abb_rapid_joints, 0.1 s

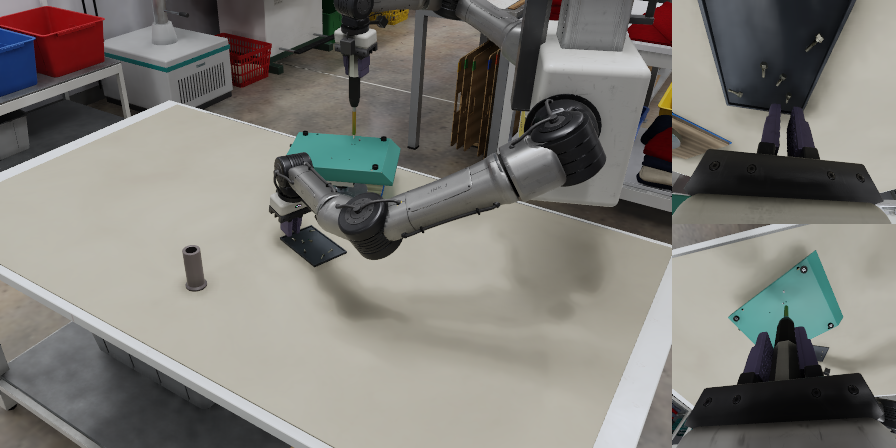R joints 108 55 -97 106 100 -100 -17, 492 -309 338, -4 -10 -99, -93 38 0, 28. L joints 60 8 -72 65 55 -79 12, 605 -9 33, 12 -11 -99, 66 75 0, 12. Torso joints 313. Base. Camera 228 1299 899, 17 -83 -53, -98 -19 -1
T_ROB_R: MoveAbsJ [107.6,55.0,-97.2,105.7,100.0,-100.3,-17.4], vmax, fine, tool0;
T_ROB_R: g_MoveTo 28.3;
T_ROB_L: MoveAbsJ [59.5,7.6,-71.9,65.3,55.1,-79.1,12.0], vmax, fine, tool0;
T_ROB_L: g_MoveTo 12.4;
Set_torso [312.5];
Set_base [0.0,0.0,0.0];

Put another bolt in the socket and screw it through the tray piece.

T_ROB_R: MoveAbsJ [106.6,55.6,-97.4,106.3,99.1,-99.4,-17.5], vmax, fine, tool0;
T_ROB_R: g_MoveTo 0.1;
T_ROB_L: MoveAbsJ [59.0,7.1,-71.8,63.8,54.5,-78.3,12.6], vmax, fine, tool0;
